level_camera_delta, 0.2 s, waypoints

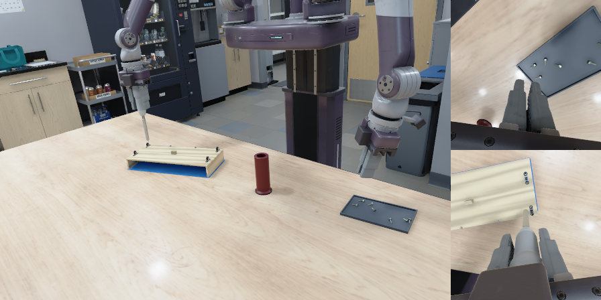R -326 286 1152, 0 100 -1, -93 1 38, 35. L 298 395 732, -17 97 17, -1 17 -98, 8. Base. Camera 487, -4 39 92, 99 10 0

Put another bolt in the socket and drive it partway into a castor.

R500499500500500500465 L498500501493532508501 B500500500
